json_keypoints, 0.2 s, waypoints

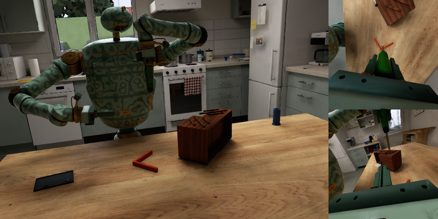R 432 -63 241, 0 100 -8, 100 0 0, 2. L 469 105 375, 0 0 -100, 100 0 0, 35. Base. Camera 1479 -29 538, -94 18 -28, 20 98 -7
{"right": {"points": [432.9, -182.2, 250.9, 421.4, -62.6, 241.5, 443.2, -62.5, 241.4]}, "left": {"points": [469.6, 105.3, 495.5, 496.6, 105.1, 375.4, 442.0, 105.0, 375.6]}, "base": [0.0, 0.0, 0.000]}

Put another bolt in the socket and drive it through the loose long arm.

{"right": {"points": [432.5, -182.1, 251.0, 422.0, -62.6, 241.6, 442.0, -62.5, 241.5]}, "left": {"points": [457.9, 52.7, 506.5, 480.2, 52.0, 386.5, 435.6, 51.9, 386.5]}}
